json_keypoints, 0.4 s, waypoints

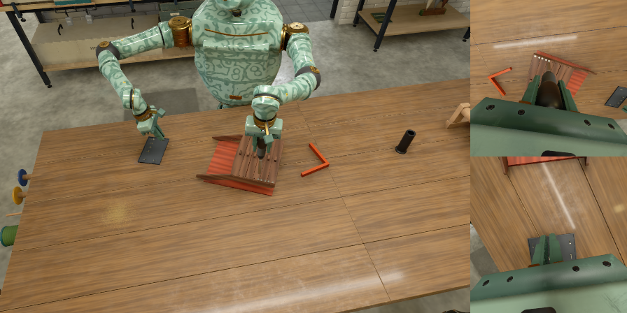R 493 -271 108, -5 33 -94, 100 4 -4, 6. L 646 136 255, 0 0 -100, -4 -100 0, 34. Base. Camera 1370 120 1068, -64 -6 -77, -10 99 0
{"right": {"points": [499.2, -310.2, 220.7, 480.5, -271.1, 108.0, 506.5, -270.1, 107.0]}, "left": {"points": [646.1, 135.7, 375.4, 644.6, 108.8, 255.4, 647.0, 162.9, 255.4]}, "base": [0.0, 0.0, 0.000]}

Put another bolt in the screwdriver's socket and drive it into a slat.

{"right": {"points": [471.3, -353.7, 173.6, 458.0, -352.9, 53.6, 486.0, -354.3, 53.7]}, "left": {"points": [646.2, 135.8, 375.9, 645.5, 126.0, 255.9, 646.4, 146.0, 255.9]}, "base": [0.0, -0.1, -0.001]}
